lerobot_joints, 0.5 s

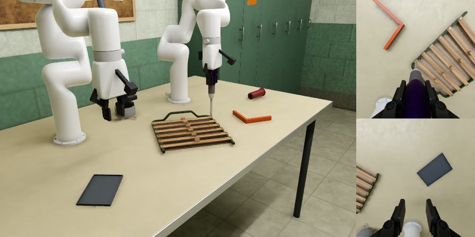R joints -20 -19 15 137 6 62 -8, 429 -351 220, 0 0 -100, 0 -100 0, 40. L joints 77 -37 -48 143 -31 66 58, 378 203 202, 3 2 -100, 17 -98 -1, 36. Camera 1127 -812 512, -64 68 -37, 73 68 -2
{"right_j1.pos": -19.5, "right_j2.pos": -19.3, "right_j3.pos": 15.0, "right_j4.pos": 137.1, "right_j5.pos": 5.6, "right_j6.pos": 61.7, "right_j7.pos": -8.2, "right_grip.pos": 45, "left_j1.pos": 76.6, "left_j2.pos": -36.7, "left_j3.pos": -47.8, "left_j4.pos": 143.2, "left_j5.pos": -30.8, "left_j6.pos": 66.2, "left_j7.pos": 58.4, "left_grip.pos": 40}

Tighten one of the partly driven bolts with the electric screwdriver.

{"right_j1.pos": -19.5, "right_j2.pos": -19.4, "right_j3.pos": 15.0, "right_j4.pos": 137.2, "right_j5.pos": 5.6, "right_j6.pos": 61.7, "right_j7.pos": -8.2, "right_grip.pos": 45, "left_j1.pos": 76.7, "left_j2.pos": -35.9, "left_j3.pos": -48.7, "left_j4.pos": 143.8, "left_j5.pos": -30.7, "left_j6.pos": 65.0, "left_j7.pos": 58.0, "left_grip.pos": 0}
